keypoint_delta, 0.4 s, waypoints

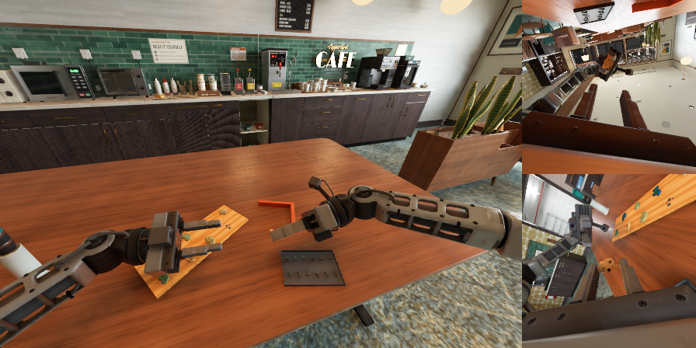R 36 328 287, -94 30 -17, 10 71 69, 35. L -96 304 264, 98 0 19, -17 -41 90, 38. Base. Head -10 31. Camera 454, 0 51 86, 100 0 0

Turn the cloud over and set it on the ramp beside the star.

R425511483496458527483417470 L500500500 B500500500
